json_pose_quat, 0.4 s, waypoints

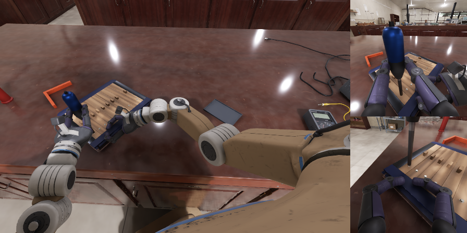R 526 44 32, 33 85 -41, 93 -36 0, 14, tips 0 -16 130, 0 15 131. L 535 62 164, 93 -36 -9, -36 -93 3, 23, tips 0 -6 151, 0 -46 156. Base. Head -28 50. Camera 95 -36 539, 57 -30 -77, -46 -89 0
{"right": {"position": [0.526, 0.044, 0.032], "rotation": [0.308, -0.692, -0.474, -0.450], "gripper": 0.014, "thumb": [0.000, -0.016, 0.130], "index": [0.000, 0.015, 0.131]}, "left": {"position": [0.535, 0.062, 0.164], "rotation": [0.134, 0.726, -0.127, 0.662], "gripper": 0.023, "thumb": [0.000, -0.006, 0.151], "index": [0.000, -0.046, 0.156]}, "base": [0.000, 0.000, 0.000], "head": [-0.483, 0.874]}

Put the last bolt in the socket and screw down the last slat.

{"right": {"position": [0.527, 0.044, 0.032]}, "left": {"position": [0.535, 0.062, 0.158], "rotation": [0.134, 0.729, -0.127, 0.659], "gripper": 0.009, "thumb": [0.003, -0.059, 0.105], "index": [-0.003, 0.026, 0.138]}}
